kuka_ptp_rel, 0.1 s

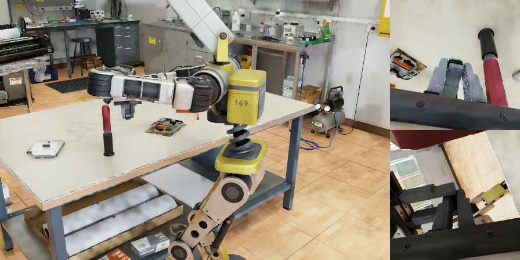R joints 69 29 -76 72 -40 80 2, 428 -5 188, -49 78 -38, 19 -33 -92, 8. L joints 100 28 -100 110 88 -62 24, 425 0 194, 19 -33 -93, 85 52 -1, 24. Torso joints 386. Base. Camera -325 1361 730, 30 -88 -37, -95 -32 1

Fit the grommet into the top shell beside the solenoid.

R: GRIP(0.0)
L: PTP_REL {A1 0.00, A2 0.07, A3 0.02, A4 0.04, A5 0.04, A6 -0.01, A7 -0.05}
L: GRIP(37.9)
